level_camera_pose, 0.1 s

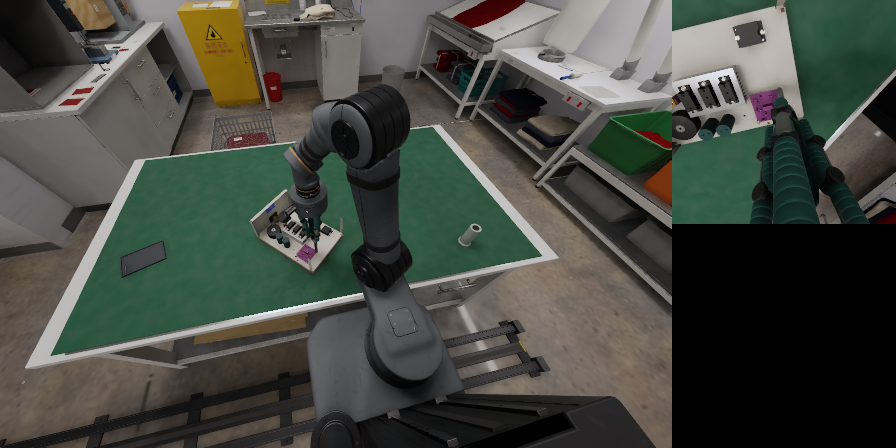R -73 620 426, 0 100 -1, 100 0 -6, 30. Base. Camera 766, 0 80 60, 100 0 0
R482655357500600499600500494030 B500500500

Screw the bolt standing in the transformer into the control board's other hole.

R481656356501600499600499494000
